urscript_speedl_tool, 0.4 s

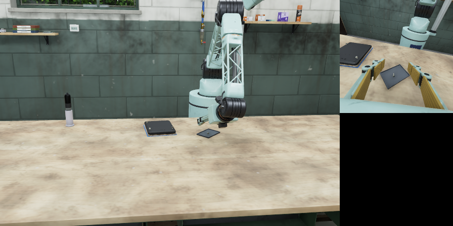R 219 503 1502, -16 48 86, 98 -1 19, 90. Base. Camera 580, 0 29 96, 100 -2 0

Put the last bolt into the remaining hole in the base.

speedl(in_tool([-0.025, 0.001, -0.001, 0.27, 0.13, -0.12]), a=5)
rq_move(124)
set_base([0.000, 0.000, 0.000])
